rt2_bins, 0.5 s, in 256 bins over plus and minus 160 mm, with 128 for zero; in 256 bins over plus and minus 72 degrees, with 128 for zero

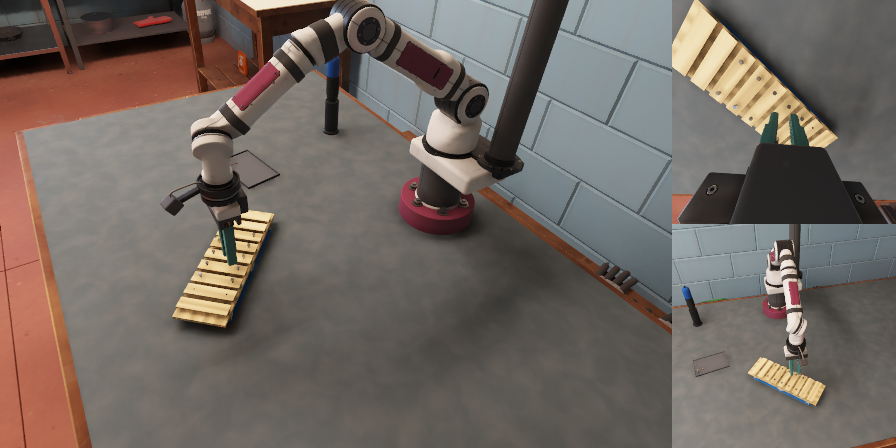R 494 -30 73, 0 0 -100, 5 100 0, 16. Camera 667 580 685, -42 -63 -66, -85 53 4

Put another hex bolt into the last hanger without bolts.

0 97 48 132 128 128 131 223
